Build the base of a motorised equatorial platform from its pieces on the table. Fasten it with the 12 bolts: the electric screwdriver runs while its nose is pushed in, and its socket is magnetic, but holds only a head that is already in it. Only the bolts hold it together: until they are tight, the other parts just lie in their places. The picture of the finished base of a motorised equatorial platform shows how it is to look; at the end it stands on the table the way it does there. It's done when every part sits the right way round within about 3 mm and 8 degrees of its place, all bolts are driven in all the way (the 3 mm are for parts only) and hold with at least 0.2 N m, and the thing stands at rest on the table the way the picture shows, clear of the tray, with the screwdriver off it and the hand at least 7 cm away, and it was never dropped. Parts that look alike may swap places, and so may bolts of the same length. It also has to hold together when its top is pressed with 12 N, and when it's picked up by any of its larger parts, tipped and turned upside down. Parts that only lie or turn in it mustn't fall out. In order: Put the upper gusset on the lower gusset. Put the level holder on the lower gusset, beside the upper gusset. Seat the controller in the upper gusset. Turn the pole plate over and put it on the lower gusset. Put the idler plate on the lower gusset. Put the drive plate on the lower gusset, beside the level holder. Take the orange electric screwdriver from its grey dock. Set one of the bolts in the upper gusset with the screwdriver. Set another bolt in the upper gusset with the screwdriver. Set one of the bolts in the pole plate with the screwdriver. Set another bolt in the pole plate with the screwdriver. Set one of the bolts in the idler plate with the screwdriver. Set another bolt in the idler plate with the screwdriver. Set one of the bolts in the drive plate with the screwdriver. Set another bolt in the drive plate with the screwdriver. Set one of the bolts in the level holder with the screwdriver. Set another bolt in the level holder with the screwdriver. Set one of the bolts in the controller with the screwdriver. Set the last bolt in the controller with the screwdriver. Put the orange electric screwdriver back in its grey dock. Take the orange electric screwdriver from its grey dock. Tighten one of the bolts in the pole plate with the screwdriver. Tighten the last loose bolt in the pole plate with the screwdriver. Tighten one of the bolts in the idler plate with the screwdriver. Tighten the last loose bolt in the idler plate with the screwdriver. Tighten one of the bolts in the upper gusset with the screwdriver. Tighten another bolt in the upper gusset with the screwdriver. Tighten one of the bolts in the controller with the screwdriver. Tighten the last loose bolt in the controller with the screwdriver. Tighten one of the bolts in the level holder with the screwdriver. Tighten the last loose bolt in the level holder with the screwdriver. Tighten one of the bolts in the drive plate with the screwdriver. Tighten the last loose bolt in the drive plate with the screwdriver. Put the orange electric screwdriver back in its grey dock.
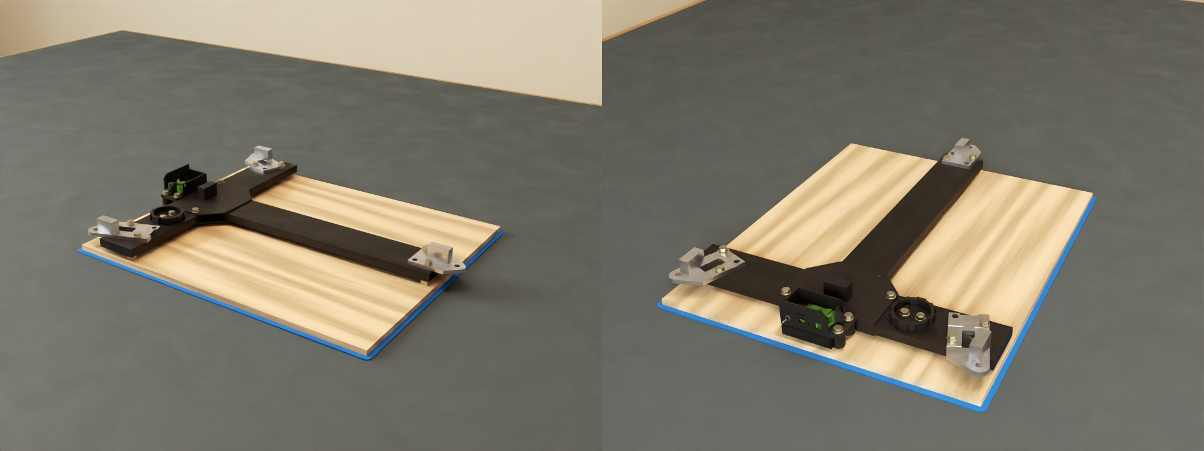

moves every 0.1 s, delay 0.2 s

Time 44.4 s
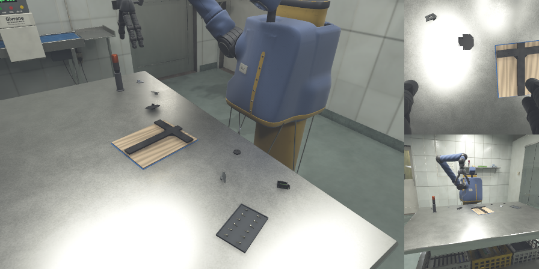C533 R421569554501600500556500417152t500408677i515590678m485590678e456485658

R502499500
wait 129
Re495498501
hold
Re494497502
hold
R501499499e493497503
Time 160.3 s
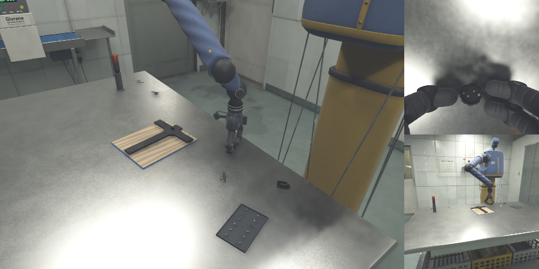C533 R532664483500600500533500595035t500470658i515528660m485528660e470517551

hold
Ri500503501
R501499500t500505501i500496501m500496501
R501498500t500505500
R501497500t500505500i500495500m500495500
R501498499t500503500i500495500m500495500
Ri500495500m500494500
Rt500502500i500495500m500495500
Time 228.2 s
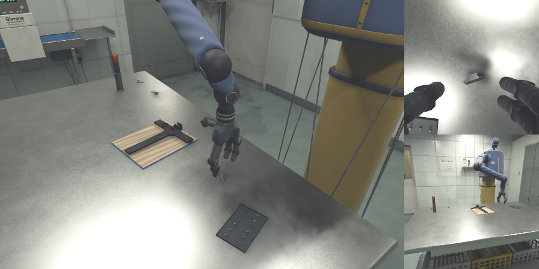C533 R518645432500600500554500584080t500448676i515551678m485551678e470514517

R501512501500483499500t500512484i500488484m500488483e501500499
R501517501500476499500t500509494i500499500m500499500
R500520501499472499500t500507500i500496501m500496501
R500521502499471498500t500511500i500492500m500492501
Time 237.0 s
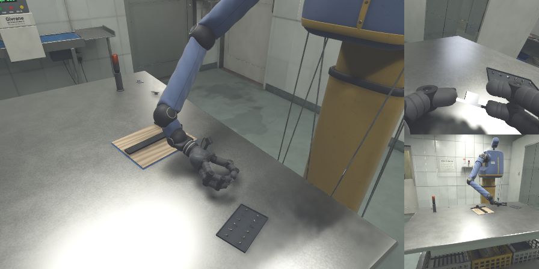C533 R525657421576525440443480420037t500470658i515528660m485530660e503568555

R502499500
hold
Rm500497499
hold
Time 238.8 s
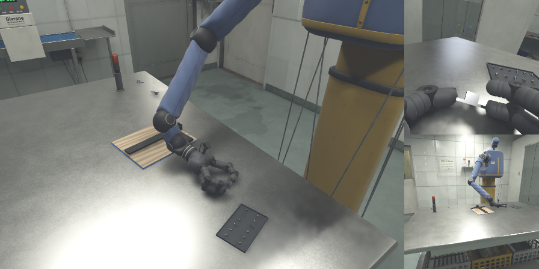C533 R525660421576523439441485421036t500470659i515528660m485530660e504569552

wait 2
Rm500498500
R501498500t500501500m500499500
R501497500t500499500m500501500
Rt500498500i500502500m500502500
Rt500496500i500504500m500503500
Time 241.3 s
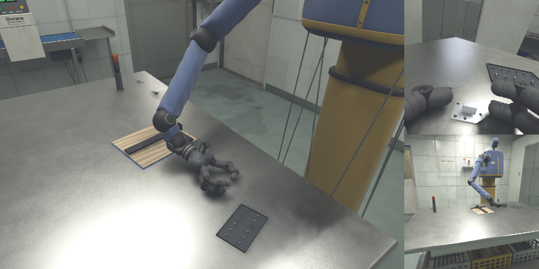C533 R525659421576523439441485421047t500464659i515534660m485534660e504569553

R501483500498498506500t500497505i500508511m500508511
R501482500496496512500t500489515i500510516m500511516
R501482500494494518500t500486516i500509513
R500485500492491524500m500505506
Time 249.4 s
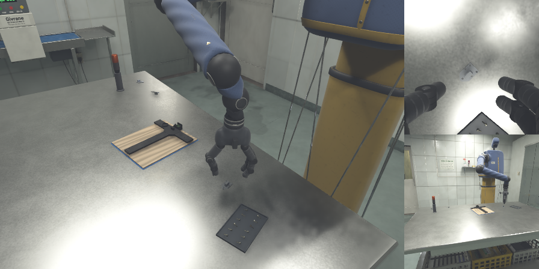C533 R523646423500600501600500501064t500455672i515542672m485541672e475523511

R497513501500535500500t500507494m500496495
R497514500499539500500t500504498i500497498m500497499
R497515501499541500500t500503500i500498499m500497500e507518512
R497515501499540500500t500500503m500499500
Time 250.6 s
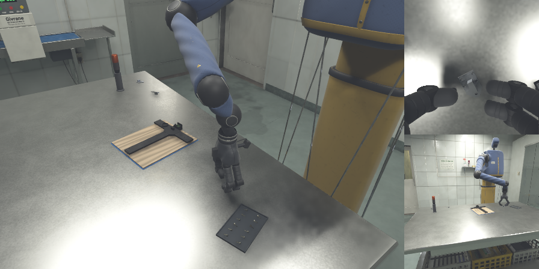C533 R520660423501600499533499406035t500471658i515528660m485528660e482541520

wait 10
Rt500501500i500499500m500498500
R501500499t500510500i500490500m500490500
R501502499501499501500t500501500i500499500m500499500
R501503500t500502499i500498499m500498499
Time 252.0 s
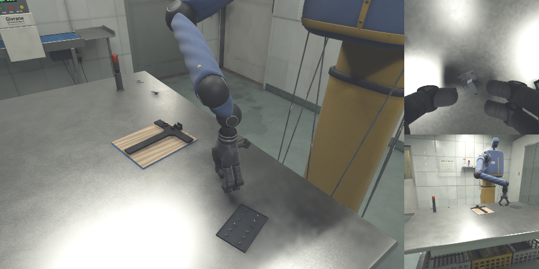C533 R520660423501600499533499406034t500471658i515527660m485527660e482541520

R501503500t500503498i500497498m500497498
R502503500
R502503499
R501503499t500503500i500498500m500498500
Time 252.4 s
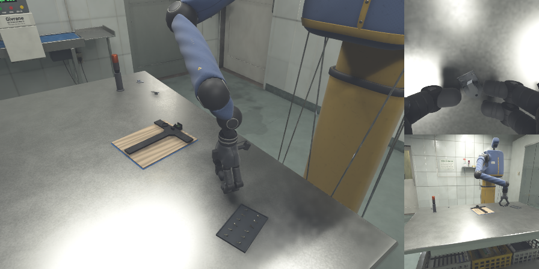C533 R520662423500600500534500406021t500478657i515521658m485521659e483542519

R501503500i500498500m500498500
R501502501t500502500m500498500
R501502501t500502499i500498500m500498500
R501502500t500502499i500498500m500498500
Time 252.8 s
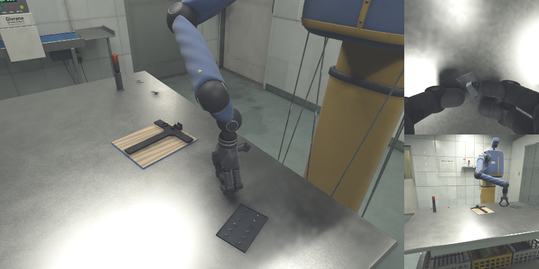C533 R520663423500600500534500406017t500480657i515519658m485519658e484542519

Rt500502500i500498500m500498500
R501499500t500502500i500498500
Rt500502500m500498500
Rt500502500i500498500
Rt500502500m500498500
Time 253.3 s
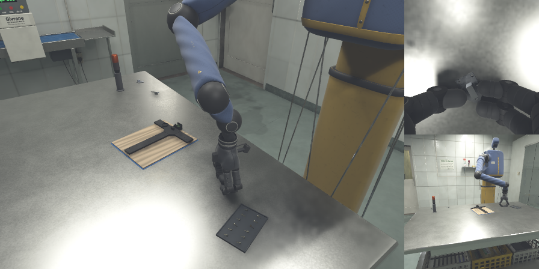C533 R520664423500600500534500406011t500483656i515516658m485517658e484543519

Rt500502500i500498501
R502498500m500498501
Rt500496502i500502502m500502502
Rt500502502i500497502m500497502
R501497500t500503502
R501497500i500496501m500496501
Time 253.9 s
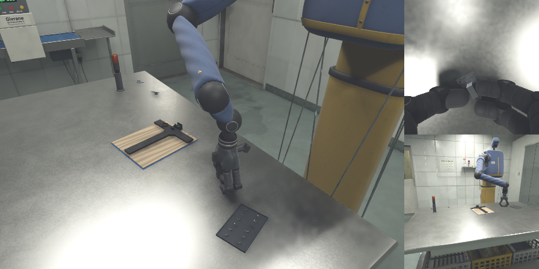C533 R520664423500600500534500406007t500485657i515514659m485514659e484543519

Rt500504500i500502500m500495500
Rt500504500m500495500
Rt500500499i500498499m500500499
Rt500501498i500495498m500500498
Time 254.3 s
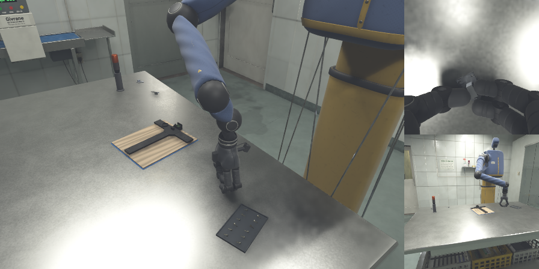C533 R520663423500600500534500406001t500487659i515512660m485511660e484542519

Rt500502497i500493498m500499498
Ri500496499
Rt500504498i500496499
Ri500495498m500499500
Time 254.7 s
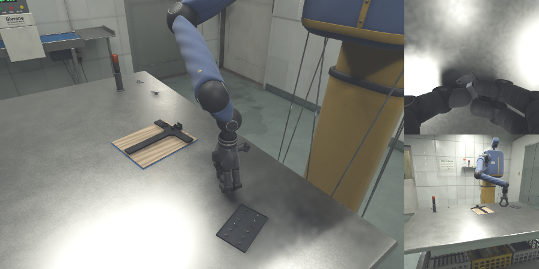C533 R520663423500600500534500406000t500488658i515512660m485509659e484542519

Rm500499500
hold
Rm500499500
hold
Rt500504498
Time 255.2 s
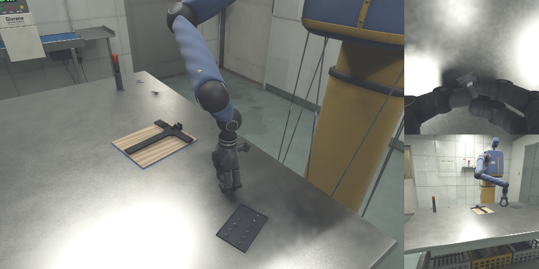C533 R520663423500600500534500406000t500489658i515512661m485507658e484542519

Ri500494497
R502497500
R502494499
R501491499
R501489499
R501490499
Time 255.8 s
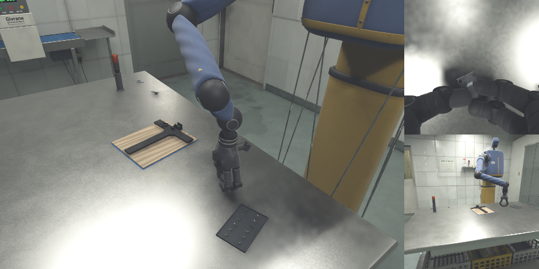C533 R520661423500600500534500406000t500489658i515512661m485506658e483542519

hold
hold
hold
hold
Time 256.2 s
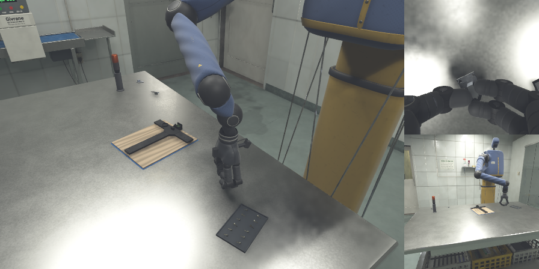C533 R520659423500600500534500406000t500489658i515512661m485506658e483541519

hold
R501498500
hold
Ri500493497
R501499500
hold
hold
Rt500504498
hold
hold
hold
Ri500493496
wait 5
Rt500503499
hold
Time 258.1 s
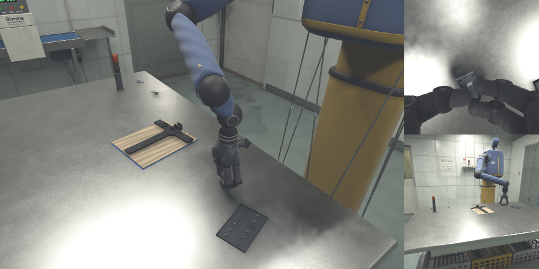C533 R520659423500600500534500406000t500489658i515512661m485506658e483541519

Rm500499500
Rt500504498
Ri500493496
hold
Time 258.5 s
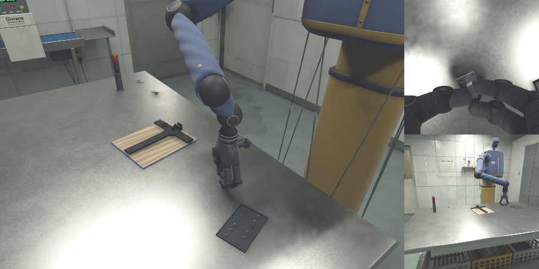C533 R520659423500600500534500406000t500489659i515512661m485506658e483541519

hold
hold
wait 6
R502496500e497495499
R502492500e494488497
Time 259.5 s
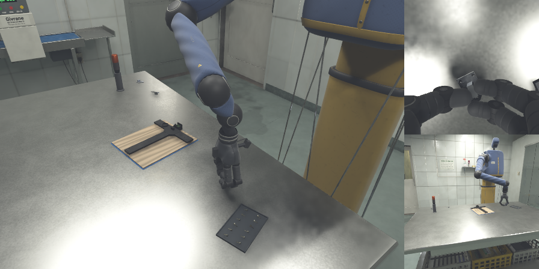C533 R520659423500600500534500406000t500489659i515512661m485506658e483541519

R499487501e490481496
R495484503
R487482505
R480483509500501499500e487477510
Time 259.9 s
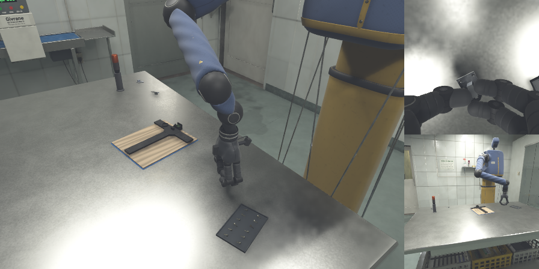C533 R520656423500600500534500406000t500489659i515512661m485506658e480536517

R471488514e483468511
R465492517500501500500
R461496519501501500500
R459498521501501499500
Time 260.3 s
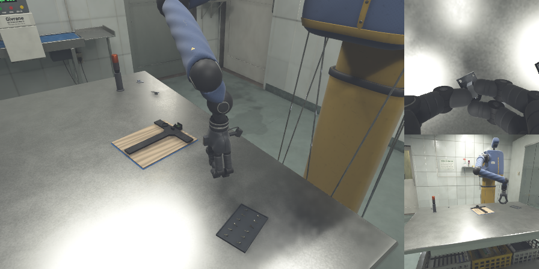C533 R509650428500600500533500406000t500489659i515512661m485506658e473524524

R457498521500502500500e494488527
R457498521
R456497521500501500500
R455498522500501500500
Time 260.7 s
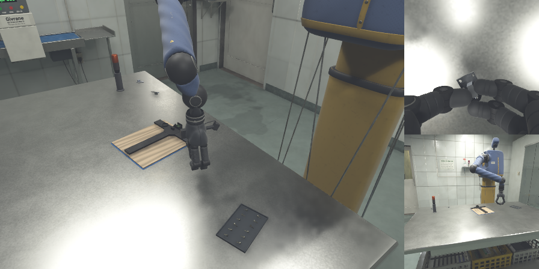C533 R490649438501600500531500405000t500489659i515512661m485506658e470519536

R454499521500502500500e497490520
R456500519
R457499518500501501500e500499516
R456499520500502501500
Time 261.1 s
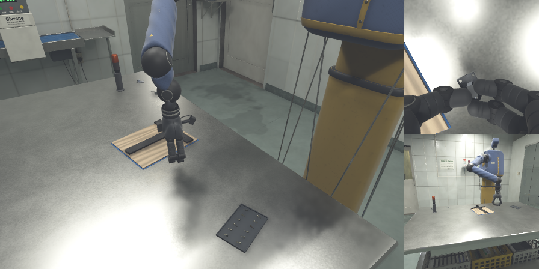C533 R472649446501600500529500404000t500489659i515511661m485506658e469516543

R457498521
R456497521500501500500
R456499522500501500500i500492496
R455499521500501501500
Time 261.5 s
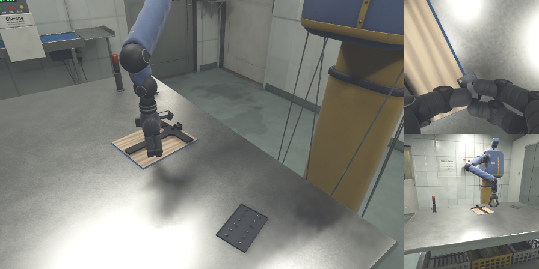C533 R452649455502600500527500404000t500489659i515511661m485506658e469514550

R458500518500502501500e499496498
R463501516
R472504512
R481508510
